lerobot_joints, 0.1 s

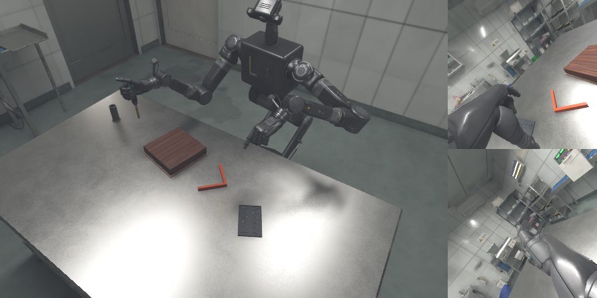R joints 46 9 3 93 8 -43 89, 717 -266 318, 82 57 1, 57 -82 0, 0, tips 65 95 79, 22 49 76, 5 45 74, -11 43 73, -29 47 75. L joints 45 74 -26 126 60 -62 34, 488 303 227, 30 -7 -95, -93 20 -31, 72, tips 15 12 123, 15 -106 123, 6 -44 75, -10 -40 66, -21 -39 60. Torso joints 230. Base. Camera 1249 845 1059, -53 -51 -68, -69 72 1
{"right_j1.pos": 45.7, "right_j2.pos": 8.6, "right_j3.pos": 3.3, "right_j4.pos": 92.6, "right_j5.pos": 8.4, "right_j6.pos": -42.7, "right_j7.pos": 89.0, "right_grip.pos": 0, "right_thumb_x.pos": 65.0, "right_thumb_y.pos": 95.0, "right_thumb_z.pos": 79.3, "right_index_x.pos": 22.1, "right_index_y.pos": 49.1, "right_index_z.pos": 76.0, "right_middle_x.pos": 5.0, "right_middle_y.pos": 45.2, "right_middle_z.pos": 74.4, "right_ring_x.pos": -11.5, "right_ring_y.pos": 43.1, "right_ring_z.pos": 72.6, "right_little_x.pos": -29.0, "right_little_y.pos": 47.1, "right_little_z.pos": 74.7, "left_j1.pos": 45.4, "left_j2.pos": 74.2, "left_j3.pos": -25.5, "left_j4.pos": 125.7, "left_j5.pos": 59.5, "left_j6.pos": -62.1, "left_j7.pos": 34.5, "left_grip.pos": 75, "left_thumb_x.pos": 14.7, "left_thumb_y.pos": 12.3, "left_thumb_z.pos": 122.9, "left_index_x.pos": 15.5, "left_index_y.pos": -105.5, "left_index_z.pos": 123.2, "left_middle_x.pos": 6.3, "left_middle_y.pos": -43.5, "left_middle_z.pos": 74.5, "left_ring_x.pos": -9.9, "left_ring_y.pos": -39.8, "left_ring_z.pos": 66.1, "left_little_x.pos": -20.8, "left_little_y.pos": -38.7, "left_little_z.pos": 60.0, "t1.pos": 230.0, "forward.pos": 0.0, "left.pos": 0.0, "turn_left.pos": 0.0}

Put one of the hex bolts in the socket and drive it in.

{"right_j1.pos": 45.7, "right_j2.pos": 8.8, "right_j3.pos": 3.2, "right_j4.pos": 92.8, "right_j5.pos": 8.5, "right_j6.pos": -43.1, "right_j7.pos": 89.0, "right_grip.pos": 0, "right_thumb_x.pos": 64.6, "right_thumb_y.pos": 95.3, "right_thumb_z.pos": 79.3, "right_index_x.pos": 22.2, "right_index_y.pos": 49.3, "right_index_z.pos": 73.7, "right_middle_x.pos": 5.0, "right_middle_y.pos": 45.3, "right_middle_z.pos": 70.5, "right_ring_x.pos": -11.5, "right_ring_y.pos": 43.9, "right_ring_z.pos": 70.2, "right_little_x.pos": -29.0, "right_little_y.pos": 46.7, "right_little_z.pos": 74.1, "left_j1.pos": 45.3, "left_j2.pos": 74.3, "left_j3.pos": -25.6, "left_j4.pos": 125.7, "left_j5.pos": 59.5, "left_j6.pos": -62.0, "left_j7.pos": 34.5, "left_grip.pos": 75, "left_thumb_x.pos": 14.8, "left_thumb_y.pos": 12.0, "left_thumb_z.pos": 123.3, "left_index_x.pos": 16.0, "left_index_y.pos": -105.7, "left_index_z.pos": 123.7, "left_middle_x.pos": 6.3, "left_middle_y.pos": -43.4, "left_middle_z.pos": 74.8, "left_ring_x.pos": -10.0, "left_ring_y.pos": -39.8, "left_ring_z.pos": 66.0, "left_little_x.pos": -20.7, "left_little_y.pos": -38.7, "left_little_z.pos": 60.0, "t1.pos": 230.1, "forward.pos": 0.0, "left.pos": 0.0, "turn_left.pos": 0.0}
